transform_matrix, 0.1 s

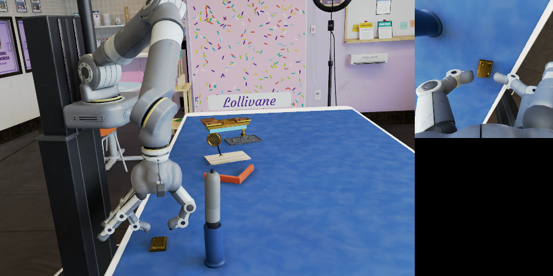R 439 -471 52, -5 -1 -100, -91 -42 5, 39, tips 0 -32 158, 30 125 157, 0 30 160, -30 122 160. Base. Camera 780 -1210 504, -26 92 -28, 96 26 -6
matrix: 0.420 -0.906 -0.051 0.439 -0.907 -0.420 -0.015 -0.471 -0.008 0.052 -0.999 0.052; gripper: 0.039; thumb: 0.000 -0.032 0.158; index: 0.030 0.125 0.157; middle: 0.000 0.030 0.160; ring: -0.030 0.122 0.160
base: 0.000 0.000 0.000

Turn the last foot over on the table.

matrix: 0.315 -0.948 -0.047 0.436 -0.949 -0.314 -0.016 -0.488 0.000 0.049 -0.999 0.035; gripper: 0.040; middle: 0.000 0.029 0.160; ring: -0.030 0.126 0.156
